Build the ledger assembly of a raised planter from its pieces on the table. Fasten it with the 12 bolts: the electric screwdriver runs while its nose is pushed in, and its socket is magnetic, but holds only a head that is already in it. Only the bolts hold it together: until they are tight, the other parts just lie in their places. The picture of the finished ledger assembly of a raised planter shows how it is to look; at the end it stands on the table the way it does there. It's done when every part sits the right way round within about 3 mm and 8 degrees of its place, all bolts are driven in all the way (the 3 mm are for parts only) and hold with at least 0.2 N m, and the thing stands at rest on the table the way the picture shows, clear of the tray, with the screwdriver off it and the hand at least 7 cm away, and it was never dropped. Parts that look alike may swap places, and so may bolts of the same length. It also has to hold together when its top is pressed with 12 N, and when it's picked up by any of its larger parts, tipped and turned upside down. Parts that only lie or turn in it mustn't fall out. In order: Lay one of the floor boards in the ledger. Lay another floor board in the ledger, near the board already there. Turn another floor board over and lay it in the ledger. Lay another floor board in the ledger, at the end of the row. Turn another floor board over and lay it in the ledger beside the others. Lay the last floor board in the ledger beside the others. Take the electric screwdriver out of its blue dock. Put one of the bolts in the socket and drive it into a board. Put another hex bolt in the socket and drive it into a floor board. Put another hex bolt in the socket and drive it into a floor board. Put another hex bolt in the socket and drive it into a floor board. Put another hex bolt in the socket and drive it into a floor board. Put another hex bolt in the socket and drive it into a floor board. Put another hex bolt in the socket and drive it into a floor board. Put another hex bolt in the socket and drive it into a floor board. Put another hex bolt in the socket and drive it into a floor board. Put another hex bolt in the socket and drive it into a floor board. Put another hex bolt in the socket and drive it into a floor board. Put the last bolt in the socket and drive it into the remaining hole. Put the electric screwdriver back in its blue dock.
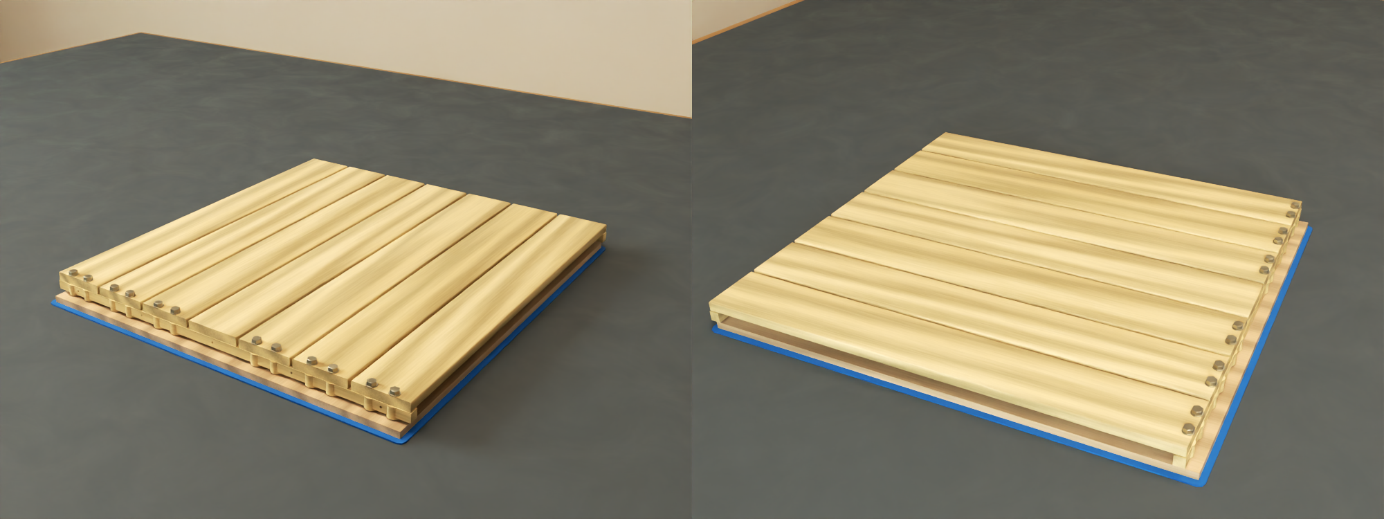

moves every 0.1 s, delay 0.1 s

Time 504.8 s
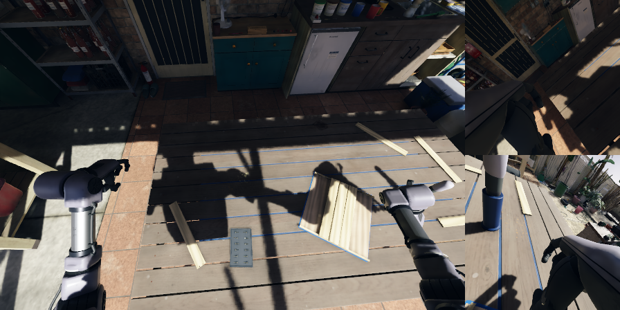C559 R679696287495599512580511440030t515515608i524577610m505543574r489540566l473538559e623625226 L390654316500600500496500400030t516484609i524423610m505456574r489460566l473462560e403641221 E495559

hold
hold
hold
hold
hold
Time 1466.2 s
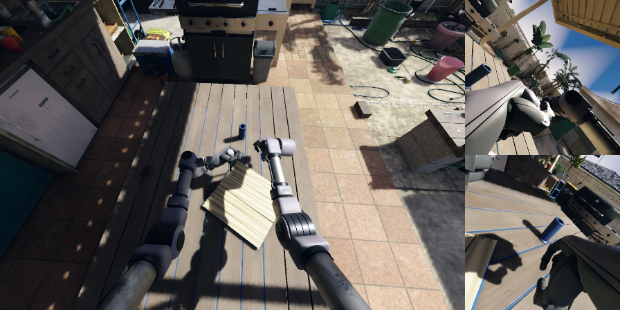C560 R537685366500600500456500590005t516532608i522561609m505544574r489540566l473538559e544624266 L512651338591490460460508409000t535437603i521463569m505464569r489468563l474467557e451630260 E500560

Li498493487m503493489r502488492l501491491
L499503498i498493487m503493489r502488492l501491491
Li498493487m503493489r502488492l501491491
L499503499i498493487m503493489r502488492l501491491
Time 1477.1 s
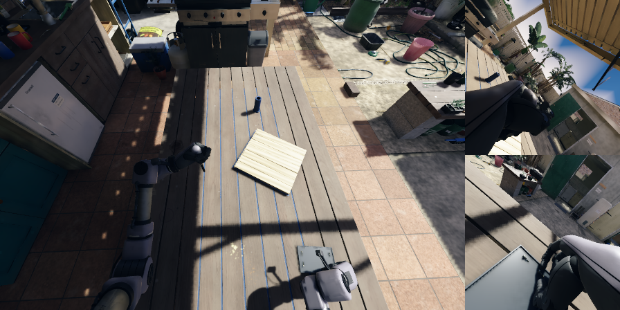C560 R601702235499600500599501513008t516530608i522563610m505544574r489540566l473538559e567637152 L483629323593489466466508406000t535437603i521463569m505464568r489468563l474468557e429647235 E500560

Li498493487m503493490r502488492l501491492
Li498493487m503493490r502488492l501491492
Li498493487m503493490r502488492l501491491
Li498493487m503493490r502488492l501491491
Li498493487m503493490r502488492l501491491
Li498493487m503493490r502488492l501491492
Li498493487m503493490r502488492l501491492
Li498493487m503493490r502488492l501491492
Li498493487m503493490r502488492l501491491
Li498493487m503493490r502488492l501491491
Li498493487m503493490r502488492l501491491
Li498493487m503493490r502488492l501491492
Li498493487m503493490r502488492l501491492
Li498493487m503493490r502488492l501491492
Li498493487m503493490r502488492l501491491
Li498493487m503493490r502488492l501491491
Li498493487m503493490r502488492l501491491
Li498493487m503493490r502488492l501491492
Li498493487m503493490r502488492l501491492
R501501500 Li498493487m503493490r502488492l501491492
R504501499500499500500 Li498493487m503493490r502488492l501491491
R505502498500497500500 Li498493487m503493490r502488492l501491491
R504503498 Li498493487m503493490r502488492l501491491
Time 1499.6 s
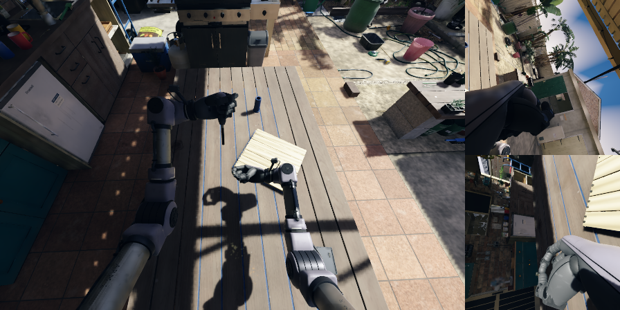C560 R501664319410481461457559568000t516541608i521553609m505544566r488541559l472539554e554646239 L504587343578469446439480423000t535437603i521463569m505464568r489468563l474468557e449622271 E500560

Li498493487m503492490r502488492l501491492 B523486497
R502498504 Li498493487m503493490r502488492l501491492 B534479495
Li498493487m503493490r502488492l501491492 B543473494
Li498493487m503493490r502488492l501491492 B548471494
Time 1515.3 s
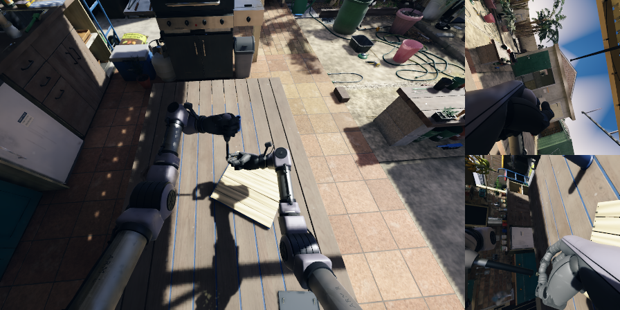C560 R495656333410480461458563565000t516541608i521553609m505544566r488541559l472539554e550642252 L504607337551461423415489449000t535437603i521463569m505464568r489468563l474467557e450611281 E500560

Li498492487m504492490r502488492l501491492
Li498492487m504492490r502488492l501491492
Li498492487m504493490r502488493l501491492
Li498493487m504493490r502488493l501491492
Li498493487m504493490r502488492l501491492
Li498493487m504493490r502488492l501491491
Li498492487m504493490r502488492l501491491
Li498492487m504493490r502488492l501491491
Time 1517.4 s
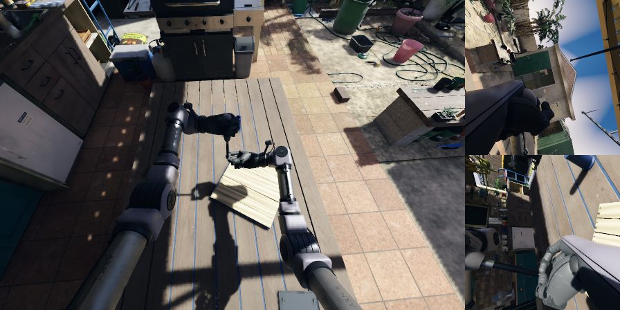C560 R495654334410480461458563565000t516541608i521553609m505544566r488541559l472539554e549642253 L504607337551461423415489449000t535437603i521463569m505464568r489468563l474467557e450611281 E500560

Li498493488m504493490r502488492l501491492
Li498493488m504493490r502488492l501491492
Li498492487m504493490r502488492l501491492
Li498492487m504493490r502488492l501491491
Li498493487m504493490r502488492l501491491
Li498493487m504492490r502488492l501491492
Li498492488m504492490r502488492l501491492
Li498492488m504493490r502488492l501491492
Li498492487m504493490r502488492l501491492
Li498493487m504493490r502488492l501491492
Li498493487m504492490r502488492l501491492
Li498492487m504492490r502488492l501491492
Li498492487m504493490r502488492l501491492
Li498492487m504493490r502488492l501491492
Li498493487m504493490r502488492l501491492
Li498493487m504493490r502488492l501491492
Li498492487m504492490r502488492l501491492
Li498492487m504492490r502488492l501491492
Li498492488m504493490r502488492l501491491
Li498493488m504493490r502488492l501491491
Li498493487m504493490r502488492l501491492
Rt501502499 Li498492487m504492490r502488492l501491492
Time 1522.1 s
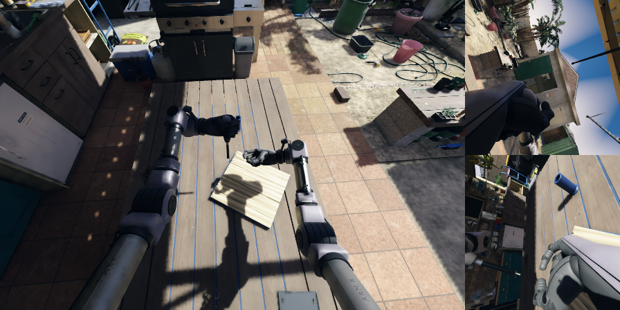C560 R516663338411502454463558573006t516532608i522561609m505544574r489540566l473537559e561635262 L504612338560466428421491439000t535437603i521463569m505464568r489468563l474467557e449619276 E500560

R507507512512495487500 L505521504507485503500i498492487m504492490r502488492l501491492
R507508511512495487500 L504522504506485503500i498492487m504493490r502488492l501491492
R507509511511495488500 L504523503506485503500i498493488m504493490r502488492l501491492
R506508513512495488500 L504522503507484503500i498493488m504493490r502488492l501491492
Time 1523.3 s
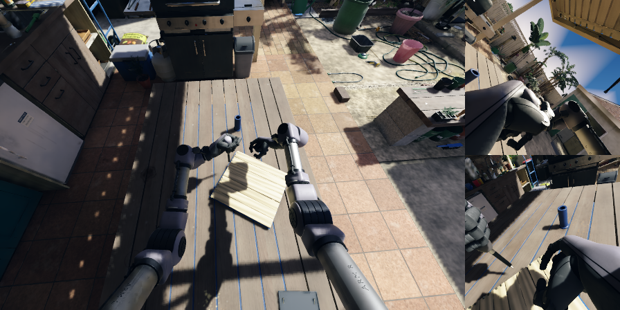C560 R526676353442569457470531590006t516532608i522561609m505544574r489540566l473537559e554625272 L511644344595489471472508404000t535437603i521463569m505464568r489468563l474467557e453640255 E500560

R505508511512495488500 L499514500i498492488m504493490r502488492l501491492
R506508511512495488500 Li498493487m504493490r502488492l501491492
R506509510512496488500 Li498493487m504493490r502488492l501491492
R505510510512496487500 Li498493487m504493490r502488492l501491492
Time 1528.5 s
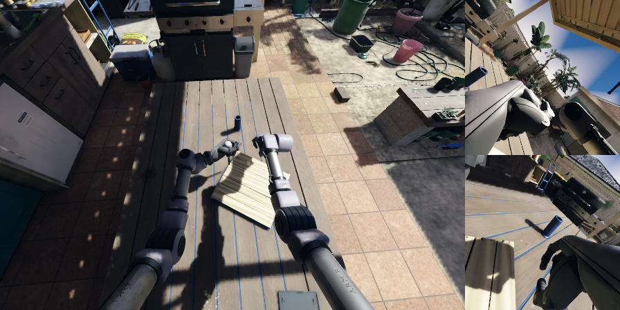C560 R536690369499600500458499591006t516532608i522561609m505544574r489540566l473537559e544627269 L511651345596490473474508404000t535437603i521463569m505464568r489468563l474467557e453640256 E500560

L497507499i498492487m504493490r502488492l501491492
L498507499i498492487m504493490r502488492l501491492
L499506500i498492487m504492490r502488492l501491492
Li498492488m504492490r502488492l501491492
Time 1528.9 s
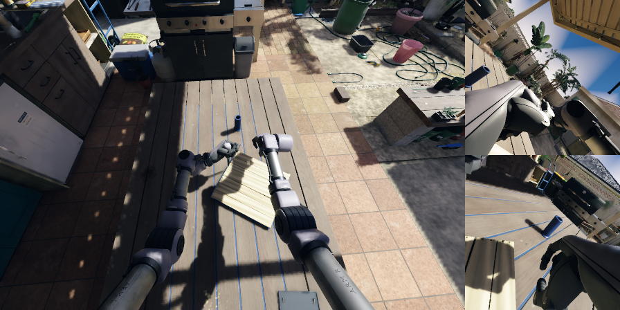C560 R536690369499600500458499591006t516532608i522561609m505544574r489540566l473537559e544627269 L511654344596490473474508404000t535437603i521463569m505464568r489468563l474467557e452640256 E500560

Li498492488m504493490r502488492l501491492
Li498493487m504493490r502488492l501491492
Li498493487m504493490r502488492l501491492
Li498493487m504493490r502488492l501491492
Li498492487m504492490r502488492l501491492
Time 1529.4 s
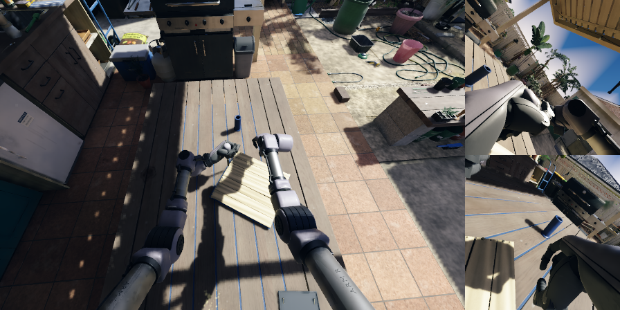C560 R536690369499600500458499591006t516532608i522561609m505544574r489540566l473537559e544627269 L510655344596490473474508404000t535437603i521463569m505464568r489468563l474467557e452639256 E500560

Li498492487m504492490r502488492l501491492
Li498492487m504493490r502488493l501491492
Li498492488m504493490r502488493l501491492
Li498492488m504493490r502488492l501491492
Li498493487m504493490r502488492l501491492
Li498493487m504493490r502488492l501491492
Li498493487m504493490r502488492l501491492
Li498492487m504493490r502488492l501491492
Li498492487m504493490r502488492l501491492
Li498492487m504492490r502488492l501491492
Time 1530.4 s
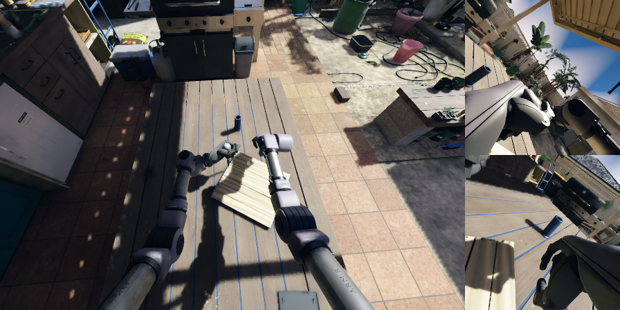C560 R536690369499600500458499591006t516532608i522561609m505544574r489540566l473537559e544627269 L510655344596490473474508404000t535437603i521463569m505464568r489468563l474467557e452639256 E500560

Li498493487m504492490r502488492l501491492
L500500501i498493487m504493490r502488492l501491492
L501500501i498492487m504493490r502488492l501491492
Li498492487m504493490r502488492l501491492
Li498492487m504493490r502488492l501491492
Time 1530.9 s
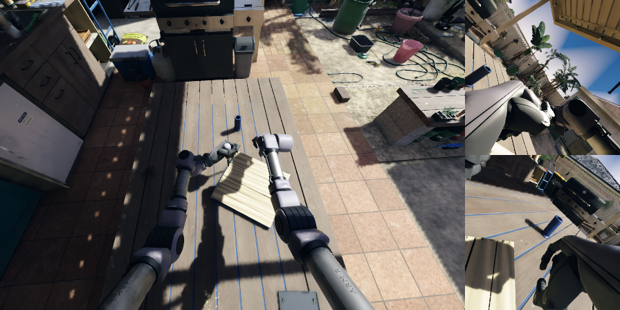C560 R536690369499600500458499591006t516532608i522561609m505544574r489540566l473537559e544627269 L510655344596490473474508404000t535437603i521463569m505464568r489468563l474467557e452639256 E500560

Li498492487m504492490r502488492l501491492
Li498492487m504492490r502488492l501491492
Li498492487m504493490r502488492l501491492
Li498492487m504493490r502488492l501491492
Li498492488m504493490r502488492l501491492
Li498492488m504493490r502488492l501491492
Li498493487m504493490r502488492l501491492
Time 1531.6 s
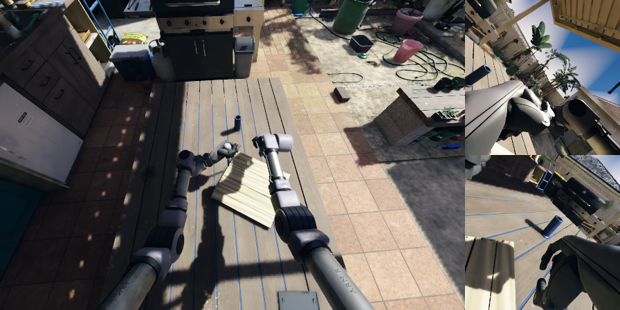C560 R536690369499600500458499591006t516532608i522561609m505544574r489540566l473537559e544627269 L511655344596490473474508404000t535437603i521463569m505464568r489468563l474467557e452639256 E500560

Li498493487m504493490r502488492l501491492
Li498493487m504492490r502488492l501491492
Li498492487m504492490r502488492l501491492
Li498492487m504493490r502488492l501491492
Li498492487m504493490r502488492l501491492
Li498492487m504493490r502488492l501491492
Li498492487m504492490r502488492l501491492
Li498492488m504492490r502488492l501491492
R500501500 L500501501i498492488m504493490r502488492l501491492
R500503500 L500503501i498493487m504493490r502488492l501491492e500503500
R500506500 L500505500i498493487m504493490r502488492l501491492
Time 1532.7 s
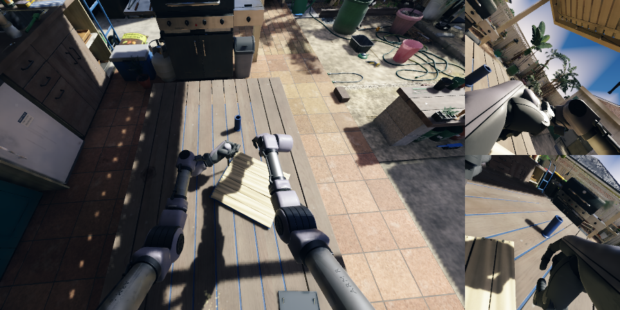C560 R536690369499600500458499591006t516532608i522561609m505544574r489540566l473537559e544627269 L511655344596490473474508404000t535437603i521463569m505464568r489468563l474467557e452639257 E500560

R500499500 L500500500i498493487m504493490r502488492l501491492
Li498492487m504493490r502488492l501491492
Li498492487m504492490r502488492l501491492
L500499500i498492487m504492490r502488492l501491492
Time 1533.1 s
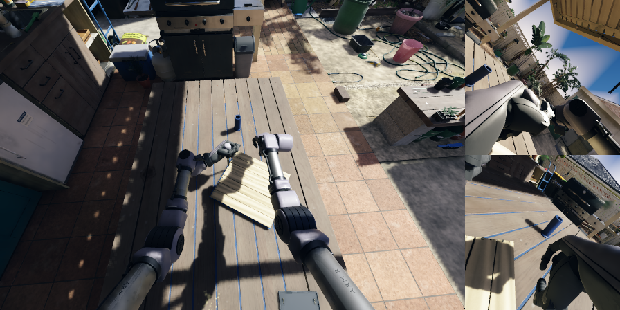C560 R536689369499600500458499591006t516532608i522561609m505544574r489540566l473537559e544628269 L511655344596490473474508404000t535437603i521463569m505464568r489468563l474467557e452639256 E500560

Li498492487m504493490r502488493l501491492
Li498492487m504493490r502488493l501491492
Li498493487m504493490r502488492l501491492
Li498493487m504493490r502488492l501491492
Li498492487m504493490r502488492l501491492
Li498492487m504493490r502488492l501491492
Li498492487m504493490r502488492l501491492
Li498492488m504493490r502488492l501491492
Li498492488m504492490r502488492l501491492
Li498493487m504492490r502488492l501491492
Li498493487m504493490r502488492l501491492
Li498493487m504493490r502488492l501491492
Li498492487m504493490r502488492l501491492
Li498492487m504492490r502488492l501491492
Li498492487m504492490r502488492l501491492
Li498492487m504493490r502488492l501491492
L499500500i498492487m504493490r502488492l501491492
L499501500i498492487m504493490r502488492l501491492
L498501500i498492488m504493490r502488492l501491492
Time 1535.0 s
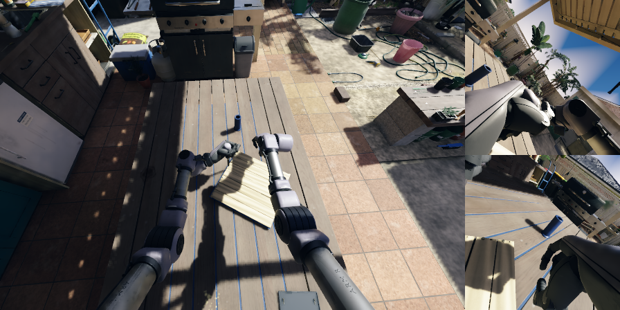C560 R536689369499600500458499591006t516532608i522561609m505544574r489540566l473537559e544628269 L510654344596490473474508404000t535437603i521463569m505464568r489468563l474467557e452639256 E500560

Li498492488m504492490r502488492l501491492
L499501501i498493487m504492490r502488492l501491492
L500501502i498493487m504493490r502488492l501491492
L501501502i498493487m504493490r502488492l501491492
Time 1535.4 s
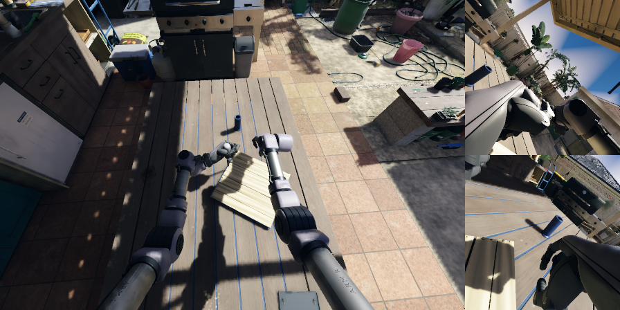C560 R536689369499600500458499591006t516532608i522561609m505544574r489540566l473537559e544628269 L510655344596489473474508404000t535437603i521463569m505464568r489468563l474467557e451639257 E500560

L501501501i498492487m504493490r502488492l501491492
L502501500i498492487m504493490r502488492l501491492
Li498492488m504492490r502488492l501491492
L501501500i498492488m504492490r502488492l501491492
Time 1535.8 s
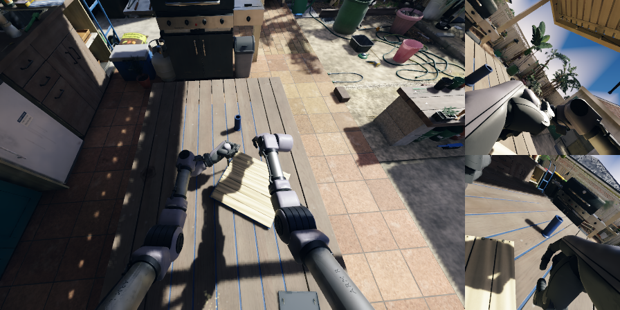C560 R536689369499600500458499591006t516532608i522561609m505544574r489540566l473537559e544628269 L511656344596490473474508404000t535437603i521463569m505464568r489468563l474467557e452638257 E500560

L500501499i498493487m504493490r502488492l501491492
Li498493487m504493490r502488492l501491492
L499500500i498493487m504493490r502488492l501491492
Li498492487m504492490r502488493l501491492
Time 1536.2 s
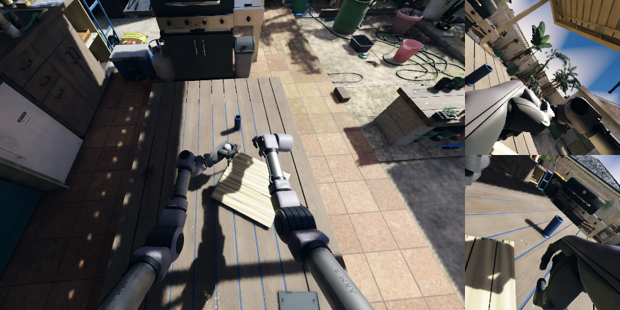C560 R536689369499600500458499591006t516532608i522561609m505544574r489540566l473537559e544628269 L511656344596490473474508404000t535437603i521463569m505464568r489468563l474467557e452639257 E500560

Li498492487m504492490r502488493l501491492
Li498492487m504493490r502488492l501491492
Li498493487m504493490r502488492l501491492
Li498493487m504493490r502488492l501491492
Li498492487m504493490r502488492l501491492
Li498492487m504493490r502488492l501491492
Li498492488m504493490r502488492l501491492
Li498492488m504493490r502488492l501491492
R500501500 L500500500i498492487m504493490r502488492l501491492
R500502500 L500502500i498493487m504493490r502488492l501491492
R500504500 L500504500i498493487m504493490r502488492l501491492
R500504501e500503500 L500504501i498492487m504492490r502488492l501491492e500502501
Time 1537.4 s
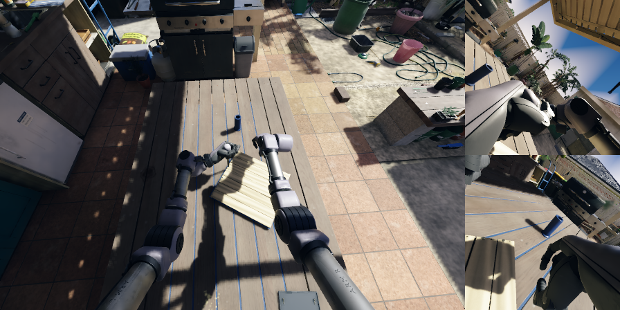C560 R536690369499600500458500591006t516532608i522561609m505544574r489540566l473537559e544628269 L511656344596490473474508404000t535437603i521463569m505464568r489468563l474467557e451639257 E500560

R500498500e500501500 L500499500i498492487m504493490r502488492l501491492e500501499
Li498492487m504493490r502488492l501491492
Li498493487m504493490r502488492l501491492
Li498493487m504493490r502488492l501491492
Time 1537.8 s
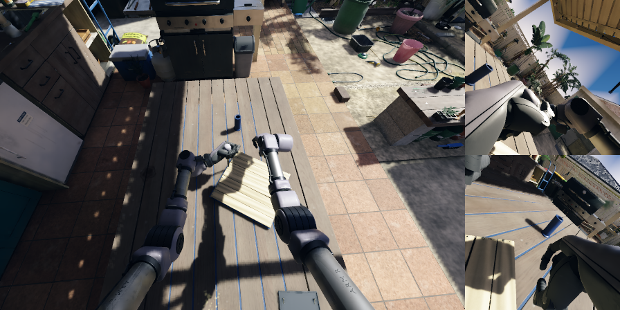C560 R536690369499600500458499591006t516532608i522561609m505544574r489540566l473537559e544627269 L511656344596490473474508404000t535437603i521463569m505464568r489468563l474467557e452638257 E500560

Li498492487m504492490r502488492l501491492
Li498492487m504492490r502488492l501491492
Li498492487m504493490r502488492l501491492
L500500500i498493488m504493490r502488492l501491492
Li498493488m504493490r502488492l501491492
Li498492487m504493490r502488492l501491492
Li498492487m504493490r502488492l501491491
Li498492487m504492490r502488492l501491491
Li498493487m504492490r502488492l501491492
Li498492488m504493490r502488493l501491492
L500500501i498492488m504493490r502488493l501491492
L501500501i498492487m504493490r502488492l501491492
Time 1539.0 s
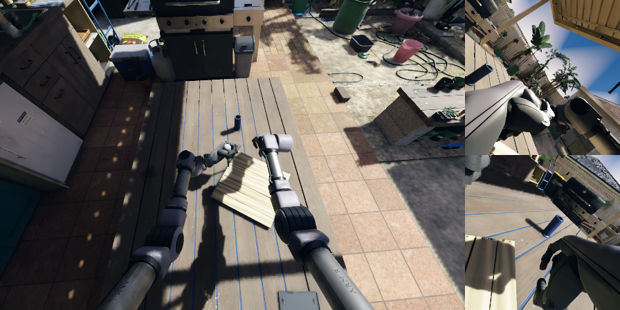C560 R536690369499600500458499591006t516532608i522561609m505544574r489540566l473537559e544628268 L511656344596490473474508404000t535437603i521463569m505464568r489468563l474467557e451639257 E500560

L501501501i498493487m504493490r502488492l501491492
L501501501i498493487m504493490r502488492l501491492
L501500500i498493487m504493490r502488492l501491492
L500500499i498493487m504493490r502488492l501491492
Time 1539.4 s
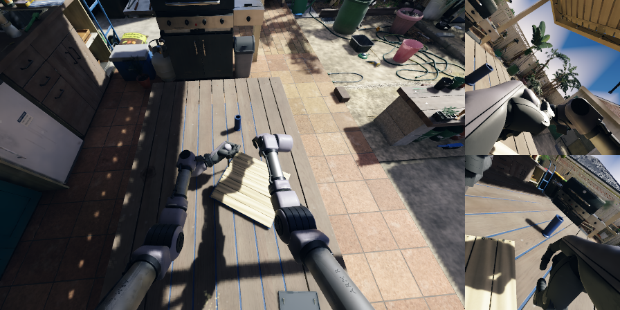C560 R536690369499600500458499591006t516532608i522561609m505544574r489540566l473537559e544628268 L511656345596490473474508404000t535437603i521463569m505464568r489468563l474467557e452638258 E500560

L499500499i498493487m504492490r502488492l501491492
Li498492487m504492490r502488492l501491492
L499500500i498492487m504493490r502488492l501491492
L498500500i498492487m504493490r502488492l501491492
L499500501i498492488m504493490r502488492l501491492
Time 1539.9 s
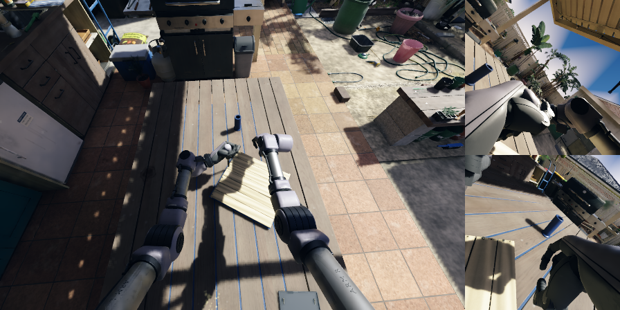C560 R536690369499600500458499591006t516532608i522561609m505544574r489540566l473537559e544628268 L511656344596490473474508404000t535437603i521463569m505464568r489468563l474467557e452638257 E500560

L499501502i498492488m504492490r502488492l501491492
Li498493487m504493490r502488492l501491492
L498500500i498493487m504493490r502488492l501491492
L498500500i498493487m504493490r502488492l501491492
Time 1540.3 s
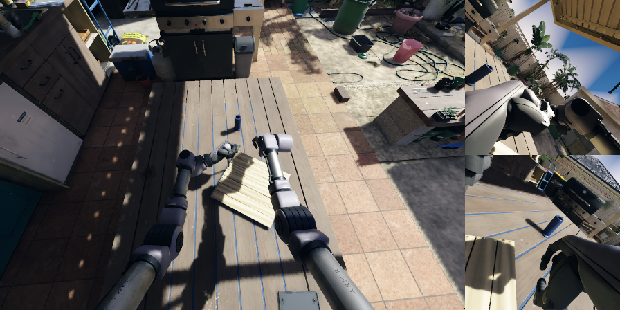C560 R536690369499600500458499591006t516532608i522561609m505544574r489540566l473537559e544628268 L511656345596490473474508404000t535437603i521463569m505464568r489468563l474467557e451638258 E500560

Li498492488m504493490r502488492l501491492
Li498492488m504493490r502488492l501491491
Li498492488m504493490r502488492l501491491
Li498493487m504493490r502488492l501491491
Li498493487m504492490r502488492l501491492
Li498493487m504492490r502488492l501491492
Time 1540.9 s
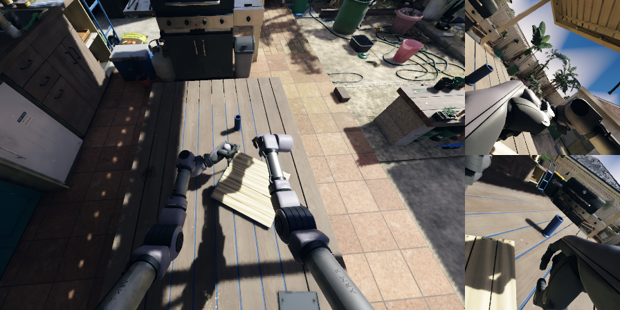C560 R536690369499600500458499591006t516532608i522561609m505544574r489540566l473537559e544628268 L510656345596489473474508404000t535437603i521463569m505464568r489468563l474467557e451638258 E500560

Li498492488m504493490r502488492l501491492
Li498492488m504493490r502488492l501491492
Li498492488m504493490r502488492l501491492
Li498493488m504493490r502488492l501491492
Li498493487m504493490r502488492l501491491
Li498493487m504493490r502488492l501491491
Li498492487m504492490r502488492l501491491
Li498492488m504492490r502488492l501491492
L501502500i498492488m504492490r502488492l501491492
L502503499i498492488m504493490r502488492l501491492
L501504498i498493487m504493490r502488492l501491492
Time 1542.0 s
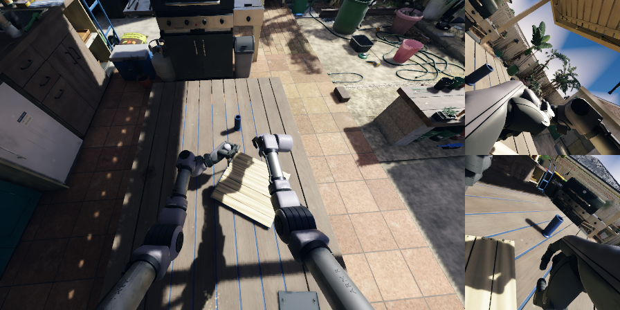C560 R536690369499600500458499591006t516532608i522561609m505544574r489540566l473537559e544628268 L511657345596490473474508404000t535437603i521463569m505464568r489468563l474467557e451638258 E500560

L500504498i498493487m504493490r502488492l501491492
L500504498i498493487m504493490r502488492l501491492
L499504498i498492487m504492490r502488492l501491492
L499504498i498492487m504492490r502488492l501491492
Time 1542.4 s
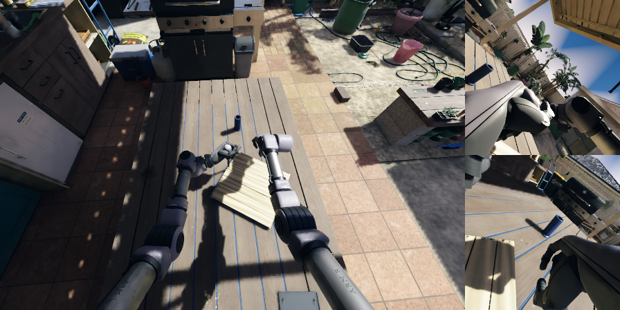C560 R536690369499600500458499591006t516532608i522561609m505544574r489540566l473537559e544628268 L511657344596491473474508404000t535437603i521463569m505464568r489468563l474467557e452638257 E500560

Li498492488m504493490r502488492l501491492
Li498493488m504493490r502488493l501491492
Li498493487m504493490r502488493l501491492
Li498493487m504493490r502488492l501491492
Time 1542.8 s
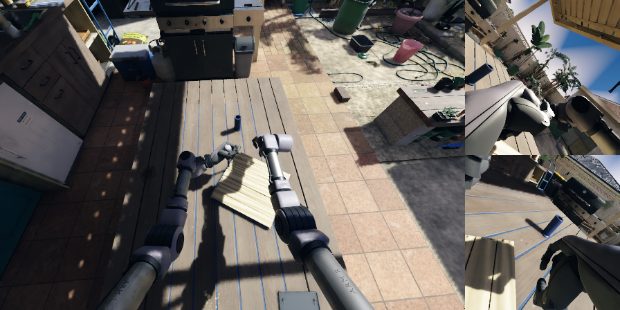C560 R536690369499600500458499591006t516532608i522561609m505544574r489540566l473537559e544628268 L511658344596491473474508404000t535437603i521463569m505464568r489468563l474467557e452638257 E500560

L499504499i498493487m504493490r502488492l501491492
Li498493487m504493490r502488492l501491491
L499503499i498493487m504493490r502488492l501491491
Li498492487m504493490r502488492l501491491
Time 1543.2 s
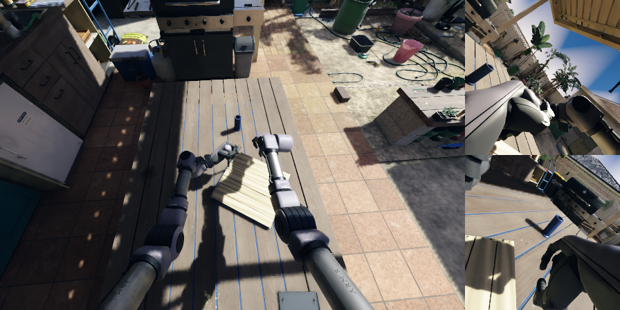C560 R536690369499600500458499591006t516532608i522561609m505544574r489540566l473537559e544628268 L511658344596491473474508404000t535437603i521463569m505464568r489468563l474467557e452638258 E500560

Li498492488m504493490r502488492l501491492
Li498492488m504492490r502488492l501491492
Li498493488m504492490r502488492l501491492
L499504498i498493487m504493490r502488492l501491492
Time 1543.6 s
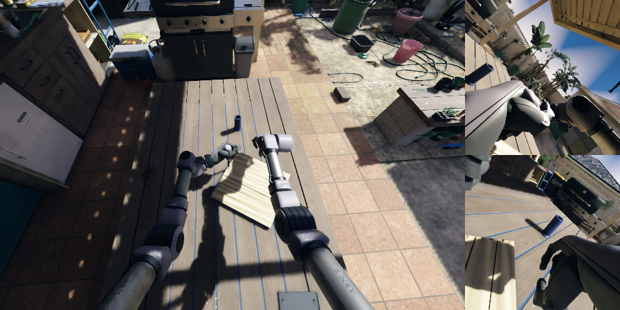C560 R536690369499600500458499591006t516532608i522561609m505544574r489540566l473537559e544628268 L511658344596491473474508404000t535437603i521463569m505464568r489468563l474467557e452638258 E500560

Li498493487m504493490r502488492l501491492
L499503499i498493487m504493490r502488492l501491492
L499503499i498492487m504493490r502488492l501491492
Li498492487m504493490r502488492l501491492
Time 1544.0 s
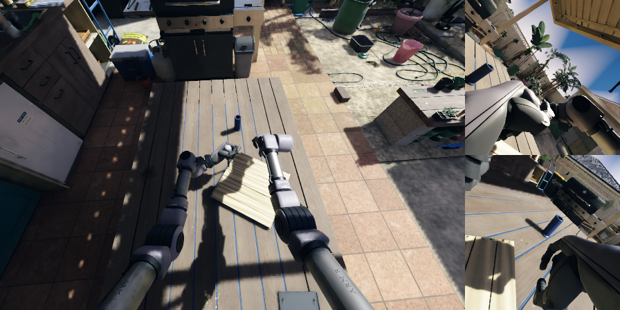C560 R536690369499600500458499591006t516532608i522561609m505544574r489540566l473537559e544628268 L511658344596491473474508404000t535437603i521463569m505464568r489468563l474467557e452638258 E500560

L499504499i498493487m504493490r502488492l501491492
Li498493487m504493490r502488492l501491492
Li498493487m504493490r502488492l501491492
Li498492487m504493490r502488492l501491492
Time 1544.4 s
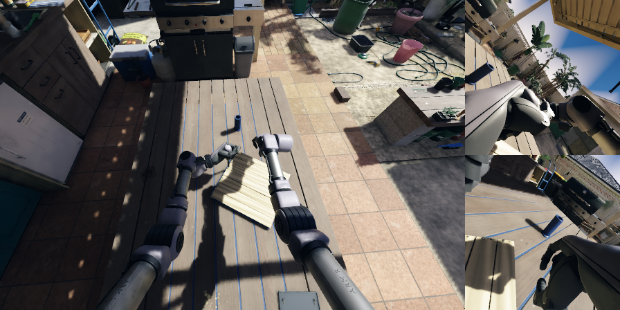C560 R536690369499600500458499591006t516532608i522561609m505544574r489540566l473537559e544628268 L511658344596491473474508404000t535437603i521463569m505464568r489468563l474467557e452638258 E500560

Li498492488m504493490r502488492l501491492
L499504498i498492488m504493490r502488492l501491492
Li498493487m504493490r502488492l501491492
Li498493487m504493490r502488492l501491492
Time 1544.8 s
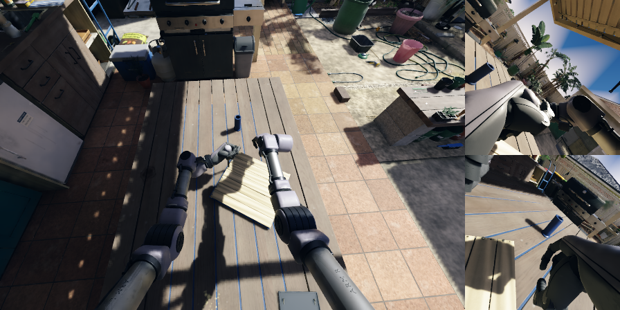C560 R536690369499600500458499591006t516532608i522561609m505544574r489540566l473537559e544628268 L511658344596491473474508404000t535437603i521463569m505464568r489468563l474467557e452638258 E500560

Li498493487m504493490r502488492l501491492
Li498493487m504493490r502488492l501491492
Li498492487m504493490r502488492l501491492
Li498492487m504493490r502488492l501491492
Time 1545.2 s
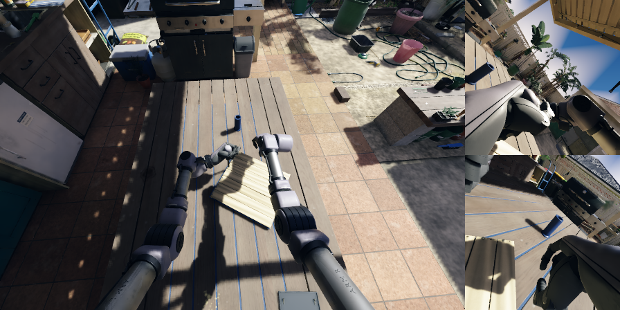C560 R536690369499600500458499591006t516532608i522561609m505544574r489540566l473537559e544628268 L511658344596491473474508404000t535437603i521463569m505464568r489468563l474467557e452638258 E500560

L499504499i498492487m504493490r502488492l501491492
Li498493487m504493490r502488492l501491491
Li498493487m504493490r502488492l501491491
Li498493488m504493490r502488492l501491492
